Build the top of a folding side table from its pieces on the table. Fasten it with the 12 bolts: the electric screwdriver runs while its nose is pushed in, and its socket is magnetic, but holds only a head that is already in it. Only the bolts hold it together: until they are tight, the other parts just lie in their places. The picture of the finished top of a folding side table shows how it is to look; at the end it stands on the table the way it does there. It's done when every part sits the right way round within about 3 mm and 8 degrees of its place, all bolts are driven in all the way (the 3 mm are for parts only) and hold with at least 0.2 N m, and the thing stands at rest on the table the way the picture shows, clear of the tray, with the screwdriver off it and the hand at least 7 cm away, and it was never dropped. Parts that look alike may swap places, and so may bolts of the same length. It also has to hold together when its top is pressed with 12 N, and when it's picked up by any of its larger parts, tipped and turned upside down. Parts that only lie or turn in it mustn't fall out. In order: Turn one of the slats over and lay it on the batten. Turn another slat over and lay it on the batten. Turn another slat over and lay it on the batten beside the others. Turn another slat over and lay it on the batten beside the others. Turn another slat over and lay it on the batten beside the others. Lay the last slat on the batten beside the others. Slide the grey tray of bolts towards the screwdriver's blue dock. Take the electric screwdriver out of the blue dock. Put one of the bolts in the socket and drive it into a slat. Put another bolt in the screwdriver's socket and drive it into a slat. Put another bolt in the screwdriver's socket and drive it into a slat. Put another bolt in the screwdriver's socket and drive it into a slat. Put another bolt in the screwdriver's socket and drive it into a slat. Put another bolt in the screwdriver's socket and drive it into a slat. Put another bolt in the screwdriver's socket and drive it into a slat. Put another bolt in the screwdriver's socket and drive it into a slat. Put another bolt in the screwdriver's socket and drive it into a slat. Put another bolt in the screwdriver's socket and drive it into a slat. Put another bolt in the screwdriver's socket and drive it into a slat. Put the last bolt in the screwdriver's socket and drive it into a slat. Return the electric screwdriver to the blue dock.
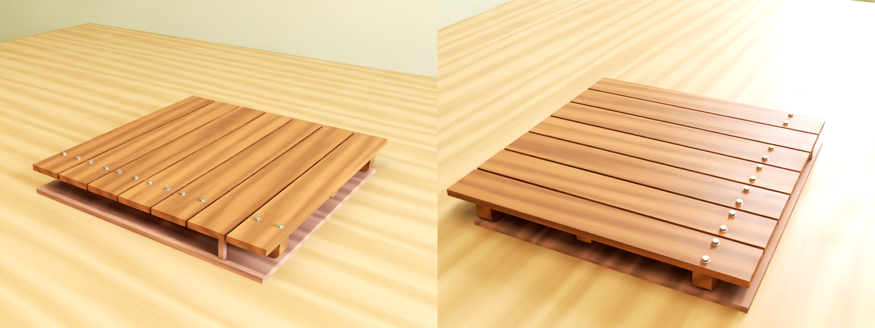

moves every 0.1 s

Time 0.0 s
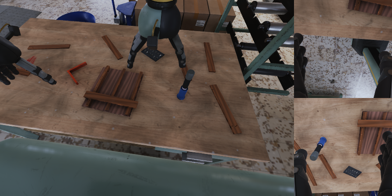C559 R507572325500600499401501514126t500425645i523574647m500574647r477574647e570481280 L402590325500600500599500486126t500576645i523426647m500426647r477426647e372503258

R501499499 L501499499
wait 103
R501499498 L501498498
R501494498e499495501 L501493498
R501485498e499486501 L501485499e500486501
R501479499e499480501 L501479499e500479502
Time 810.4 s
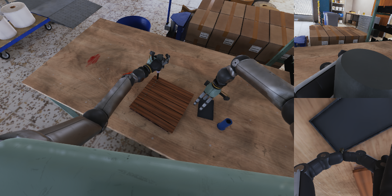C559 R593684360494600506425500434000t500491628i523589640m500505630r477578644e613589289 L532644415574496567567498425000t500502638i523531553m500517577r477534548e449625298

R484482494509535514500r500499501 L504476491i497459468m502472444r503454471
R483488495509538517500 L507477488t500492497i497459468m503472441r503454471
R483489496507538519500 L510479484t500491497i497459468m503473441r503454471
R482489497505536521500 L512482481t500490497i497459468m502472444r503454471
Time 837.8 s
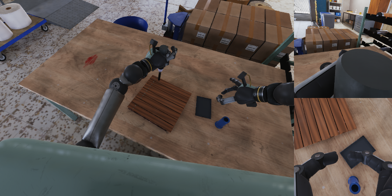C559 R588636337455576547574502567014t500483629i523603629m500515630r477603629e639588233 L530604380574499567567498426000t500502639i523532552m500517577r477534548e441638271

Lt500491496i497458468m503472443r503454471 B497486452
Lt500489496i497458468m503474442r503454471 B496482440
Lt500488495i497458468m503474442r503454471 B495480435
Lt500488495i497458468m503472444r503454471 B495481438
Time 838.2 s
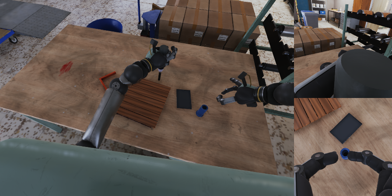C559 R588637337455576547574503567014t500483629i523603629m500515630r477603629e637588235 L530604380574499567567498426000t500501639i523532552m500517577r477534548e438638271

Lt500487495i497458468m503472444r503454471 B496484444
Lt500487494i497458468m503472444r503454471 B497488457
R496499500 Lt500486494i497458468m503472444r503454471 B498493474
L496499500t500486493i497458468m503473444r503454471 B499497488
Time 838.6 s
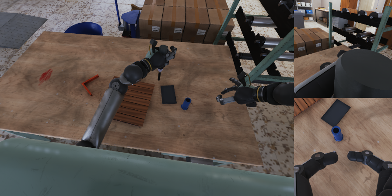C559 R587637337455576547574502567014t500483629i523603629m500515630r477603629e637588233 L529604381574499567567498426000t500500638i523532552m500517577r477534548e440638273

Lt500485493i497458468m503473444r503454471 B501496485
Lt500485493i497458468m503473443r503454471 B501491470
Lt500484493i497458468m503473444r503454471 B502485453
Lt500492497i497458468m503474442r503454471 B502481443
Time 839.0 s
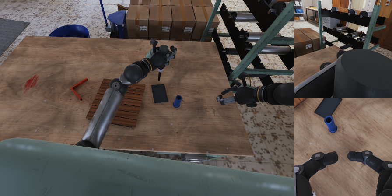C559 R588636337455576547574502567014t500483629i523603629m500515630r477603629e639588234 L530604380574499567567498426000t500499638i523532552m500517577r477534548e440638270

Lt500496499i497458468m503472444r503454471 B502479436
Lt500497499i497458468m503473443r503454471 B501480438
Li497458468m503474442r503454471 B501483445
Lt500493497i497458468m503474442r503454471 B501487457
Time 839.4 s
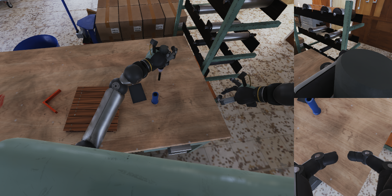C559 R587637337455576547574503567014t500483629i523603629m500515630r477603629e637588234 L530604380574499567567498426000t500502639i523532552m500517577r477534548e439638271

Lt500492497i497458468m503474442r503454471 B501493475
Lt500490496i497458468m503472444r503454471
Lt500489496i497458468m503472444r503454471
Lt500488495i497458468m503474442r503454471
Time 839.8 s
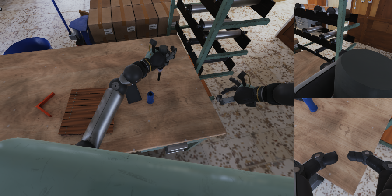C559 R587636337455576547574502567014t500483629i523603629m500515630r477603629e638588232 L529604381574499567567498426000t500502639i523532552m500517577r477534548e441638272

Lt500488495i497458468m503474442r503454471
Lt500487494i497458468m503474442r503454471
Lt500486494i497458468m503474442r503454471
Li497458468m503474442r503454471
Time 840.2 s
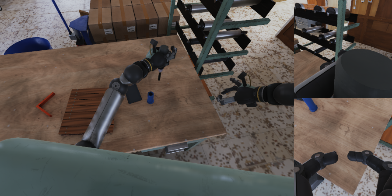C559 R588637337455576547574502567014t500483629i523603629m500515630r477603629e638588232 L530604380574499567567498426000t500500638i523532552m500517577r477534548e441638272

Lt500485493i497458468m503474442r503454471
Lt500485493i497458468m503474442r503454471
Lt500484493i497458468m503474442r503454471
Lt500488495i497458468m503474442r503454471
Lt500495498i497458468m503472444r503454471
Lt500497499i497458468m503473443r503454471
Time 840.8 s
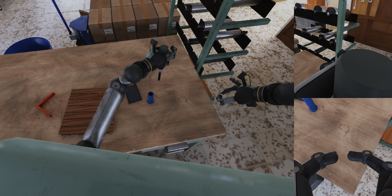C559 R588637337455576547574502567014t500483629i523603629m500515630r477603629e639588232 L530604380574499567567498426000t500500638i523532552m500517577r477534548e441638272

Lt500494497i497458468m503474442r503454471
Lt500491497i497458468m503474442r503454471
Lt500489496i497458468m503474442r503454471
Li497458468m503472444r503454471
Lt500488495i497458468m503472444r503454471
Lt500487494i497458468m503472444r503454471
Lt500486494i497458468m503472444r503454471
L498499498t500486494i497458468m503472444r503454471
L497502497500503500500t500485493i497458468m503473444r503454471
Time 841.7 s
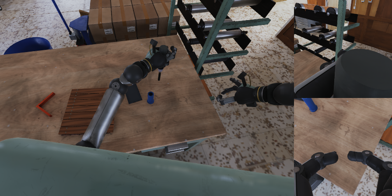C559 R588637337455576547574502567014t500483629i523603629m500515630r477603629e639588232 L530604380575499567567498425000t500500638i523532552m500517577r477534548e441638272

L494507494500506500500t500485493i497458468m503473443r503454471
L490515491500511499500t500484493i497458468m503474442r503454471
L487522487500516499500t500491496i497458468m503472444r503454471
L485529485501519499500t500496498i497458468m503473443r503454471
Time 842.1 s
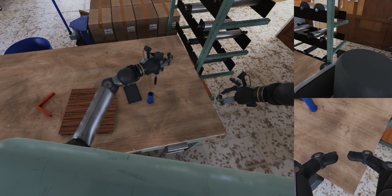C559 R588637337455576547574502567014t500483629i523603629m500515630r477603629e639588232 L526612376585497552552498415000t500499638i523532552m500517577r477534548e433637274

L486535486501519498500t500497499i497458468m503474442r503454471
L490538490500513499500i497458468m503472444r503454471
L495536494499506500500t500494498i497458468m503472444r503454471
L498531496t500492497i497458468m503472444r503454471
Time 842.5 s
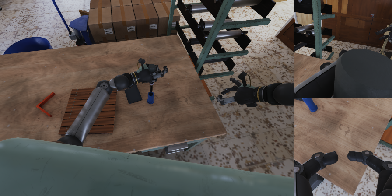C559 R588637337455576547574502567014t500483629i523603629m500515630r477603629e639588231 L523628372592495538538497408000t500502639i523532552m500517577r477534548e425635275

L499529498500501501500t500491496i497458468m503472444r503454471
L499527499t500490496i497458468m503472444r503454471
L498526500t500489496i497458468m503472444r503454471
L499524499t500488495i497458468m503472444r503454471
